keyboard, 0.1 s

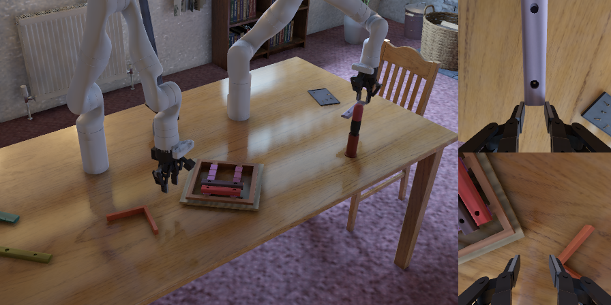R -174 1024 1375, 1 100 0, -51 1 -86, 46. L 571 1012 1965, 0 100 0, -79 0 61, 31. Camera 1126, 1 55 84, 100 -2 0

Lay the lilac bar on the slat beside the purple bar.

R> a17 s17 e7 L> a17 r1 s17 e5 x10
